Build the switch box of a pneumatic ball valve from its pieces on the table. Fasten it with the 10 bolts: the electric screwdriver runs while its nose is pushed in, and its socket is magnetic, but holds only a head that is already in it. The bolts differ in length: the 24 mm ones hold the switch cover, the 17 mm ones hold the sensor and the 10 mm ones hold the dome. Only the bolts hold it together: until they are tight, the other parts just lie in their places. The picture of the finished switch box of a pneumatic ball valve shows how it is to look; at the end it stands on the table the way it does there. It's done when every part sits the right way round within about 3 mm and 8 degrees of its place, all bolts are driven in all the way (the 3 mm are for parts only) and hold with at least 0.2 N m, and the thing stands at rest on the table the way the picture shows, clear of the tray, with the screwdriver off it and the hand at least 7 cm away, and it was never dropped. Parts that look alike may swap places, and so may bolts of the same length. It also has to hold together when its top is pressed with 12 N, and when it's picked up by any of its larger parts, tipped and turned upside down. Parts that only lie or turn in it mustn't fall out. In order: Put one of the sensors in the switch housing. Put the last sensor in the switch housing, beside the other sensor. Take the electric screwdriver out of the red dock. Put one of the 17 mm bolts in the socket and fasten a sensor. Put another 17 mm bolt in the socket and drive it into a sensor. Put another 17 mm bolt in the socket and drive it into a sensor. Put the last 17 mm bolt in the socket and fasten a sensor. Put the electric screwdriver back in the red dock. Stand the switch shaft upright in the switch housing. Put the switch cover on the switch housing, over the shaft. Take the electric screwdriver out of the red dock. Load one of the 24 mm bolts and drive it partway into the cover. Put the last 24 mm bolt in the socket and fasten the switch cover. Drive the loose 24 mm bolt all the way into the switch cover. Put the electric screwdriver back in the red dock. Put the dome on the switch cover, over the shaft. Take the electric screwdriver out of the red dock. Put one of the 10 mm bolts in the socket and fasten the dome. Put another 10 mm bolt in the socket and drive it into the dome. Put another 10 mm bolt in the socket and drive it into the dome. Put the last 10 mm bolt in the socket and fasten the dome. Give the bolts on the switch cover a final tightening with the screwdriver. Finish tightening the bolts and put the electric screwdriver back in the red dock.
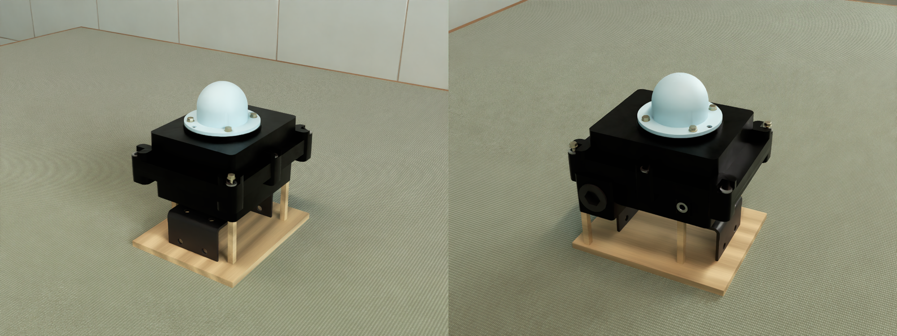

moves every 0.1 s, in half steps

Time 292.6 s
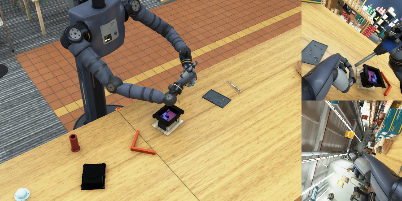C542 R543765625496447585599485496000t570593579i521538576m506531568r489530566l472541575e447796614 L543818635449546427414476545000t518459605i519450607m507455563r490457556l478458551e523801758

L488526503534490482500t500503501i499496500m500501504r500501504l501502505
L488526503534490482500t500506501i499492500m499501509r500501506l500501505
L490526502534492482500t500506502i499492501m499501506r500501504l500501504
L490526502534492482500
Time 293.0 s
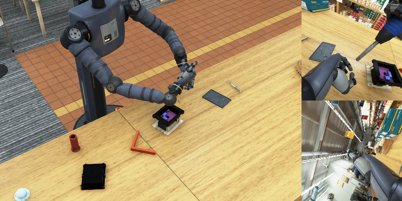C542 R543765625496447585599485496000t570593579i521538576m506531568r489530566l472541575e447796614 L541825636462569438408478532000t518464606i518442608m506456570r490459562l478460556e523802753

L486526504532492483500m500500502r500500502l500500502
L488524503532492483500m500500502r500500502l500500502
L490526502534492482500m500500502r500500502
L494526501534492482500m500500502r500500502
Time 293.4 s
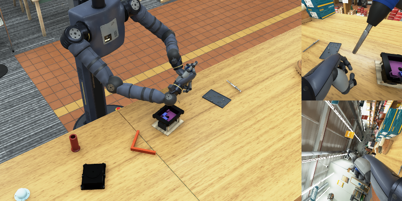C542 R543765625496447585599485496000t570593579i521538576m506531568r489530566l472541575e447796614 L540831637475586455404484522002t518465607i518440608m506456572r490459564l478460558e524804745

L493528499534492482500m500500502l500501501
L491530500534492482500r500501502
L490530502532492483500
L490532502532492483500
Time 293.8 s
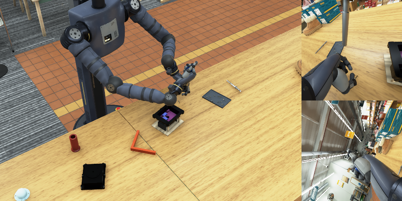C542 R543765625496447585599485496000t570593579i521538576m506531568r489530566l472541575e447796614 L539838639489597477401492512002t518465607i518440608m506457574r490460566l478461559e523805734

L491534500532492483500l501500500
L491536500532492483500
L491536500528492485500
L494534501517496490500
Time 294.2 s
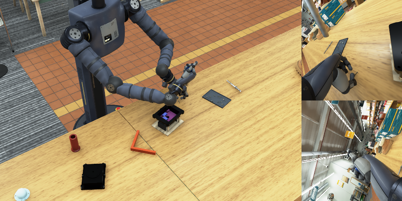C542 R543765625496447585599485496000t570593579i521538576m506531568r489530566l472541575e447796614 L537846639502600498400502506002t518465607i518440608m506457574r490460566l479461559e521806723

L497530499508498494500
L498518501
L498506501
hold
hold
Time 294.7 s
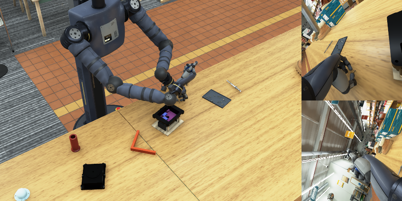C542 R543765625496447585599485496000t570593579i521538576m506531568r489530566l472541575e447796614 L537850639503600500400503505002t518465607i518440608m506457574r490460566l479461559e519807722

hold
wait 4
L501504497
L504510494
L504516494e501496493
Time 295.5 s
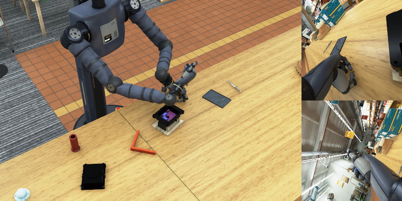C542 R543765625496447585599485496000t570593579i521538576m506531568r489530566l472541575e447796614 L538851639503600500400503505002t518465607i518440608m506457574r490460566l479461559e519807721

L503516496
L502510499
L498506501
R500498500 Li500501500
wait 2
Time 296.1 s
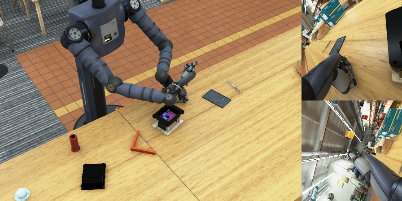C542 R543765625496447585599485496000t570593579i521538576m506531568r489530566l472541575e447796614 L538852638503600499400504505001t517465606i518441608m506457574r490460566l479461559e519807721

Lt501498499i501503499m500500499r500500498l500500499
Lt501495498i501505498m500500497r500500497l500500497
hold
Li500503499m500500497r500500497l501500497
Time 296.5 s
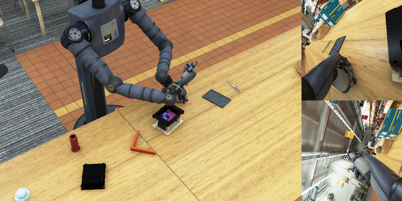C542 R543765625496447585599485496000t570593579i521538576m506531568r489530566l472541575e447796614 L538853638503600500400503505000t518461604i519445606m506457571r490460563l479461557e519807721

Lt500498499m500500497r500500497l501499498
Li500502500m500500497l501499498
Lt500498500i500502500m500500497r500500497l500500498
Lm500500497l500500498
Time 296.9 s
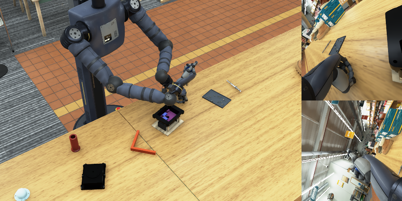C542 R543765625496447585599485496000t570593579i521538576m506531568r489530566l472541575e447796614 L538853638503600500400503505000t518460604i519446606m506456567r490460560l479460554e519807721

Li500503500m500500497r500499497l500500498
Lt500497499m500500497r500499497l500499498
hold
Li501504499m500499498r500499498
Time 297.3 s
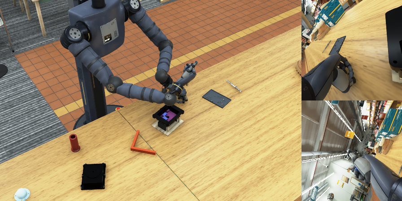C542 R543765625496447585599485496000t570593579i521538576m506531568r489530566l472541575e447796614 L538853638504600500400504505000t518459605i519446606m506456564r490459557l479459552e519807721

L498502501l500499499
Lm500499499r499499499
L500502500t500496498r499498499
hold
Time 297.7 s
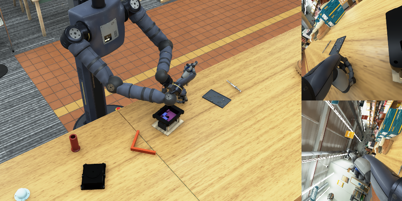C542 R543765625496447585599485496000t570593579i521538576m506531568r489530566l472541575e447796614 L538853638503600500400503505000t518459605i520446607m506455563r490457556l478459551e519807721

hold
hold
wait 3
L500496500
L500490500
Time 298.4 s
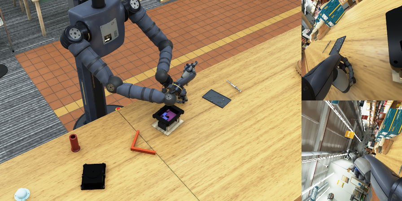C542 R543765625496447585599485496000t570593579i521538576m506531568r489530566l472541575e447796614 L538852638503600500400503505000t518459605i520446607m506455563r490457556l478458551e519807721

L500484500i500504498
L500482500t501496498
L499478498
L497478499
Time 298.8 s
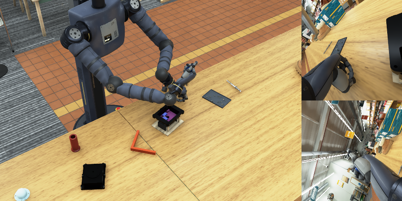C542 R543765625496447585599485496000t570593579i521538576m506531568r489530566l472541575e447796614 L538849638503600500400503505000t518460605i519447607m506455563r490457556l478458551e520806720

L498486501
L500494500
L500498500
hold
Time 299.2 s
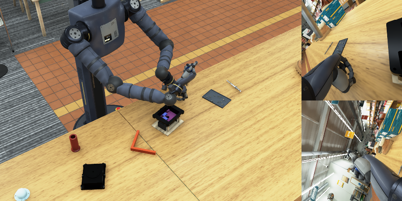C542 R543765625496447585599485496000t570593579i521538576m506531568r489530566l472541575e447796614 L538847638503600500400503505000t518460605i519447607m506455563r490457556l478458551e520805720

hold
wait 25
L502496510
L509492524
L521488543
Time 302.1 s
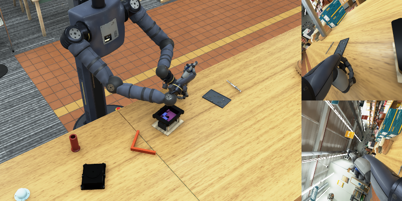C542 R543765625496447585599485496000t570593579i521538576m506531568r489530566l472541575e447796614 L540846641503600500400503505000t518460605i519447607m506455563r490457556l478458551e521805722

L528486564500502500500
L530492572500504500500e524486575
L528508569
L519522551500502500500
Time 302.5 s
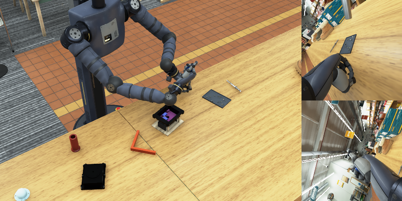C542 R543765625496448585599486496000t570593579i521538576m506531568r489530566l472541575e447796614 L546846656503600500400504507000t518460605i519447607m506455563r490457556l478458551e525803737

L507530523
L498526505
L498514501i501504497
hold
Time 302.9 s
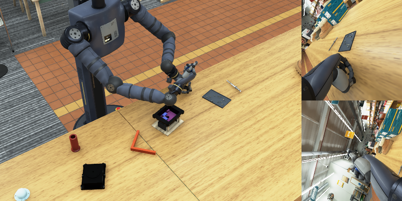C542 R543765625496447585599485496000t570593579i521538576m506531568r489530566l472541575e447796614 L546850658503600500400503508000t518460605i519447607m506455563r490457556l478458551e524804741

hold
Lt501496499
hold
hold
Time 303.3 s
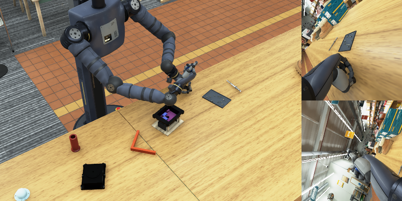C542 R543765625496447585599485496000t570593579i521538576m506531568r489530566l472541575e447796614 L546850658503600500400504508000t518459606i519446607m506455563r490457556l478458551e524804741

hold
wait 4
L500502500
L500508500
L497512499t500498499i500503498
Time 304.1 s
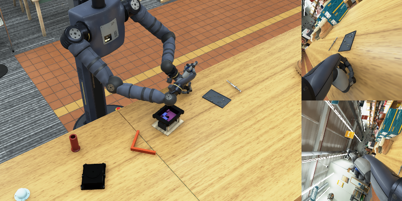C542 R543765625496447585599485496000t570593579i521538576m506531568r489530566l472541575e447796614 L546851658503600500400504508000t518459606i519446607m506455563r490457556l478458551e524804741

L497508499t500499500i500501500
Lt500501500i500499500
Lt500502500i500498500
hold
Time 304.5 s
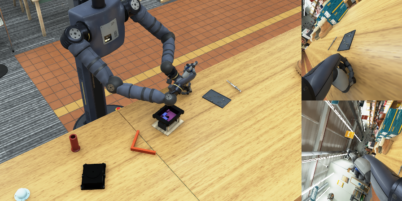C542 R543765625496447585599485496000t570593579i521538576m506531568r489530566l472541575e447796614 L546852658504600500400504508000t518460606i519445607m506455563r490457556l478458551e523805741

Lt500502500m500501503r500502502l500501501
Li500499500m500501507r500501504l500501503
Lt500501501m500502507r500502507l501503504
Lm500500506l501501506
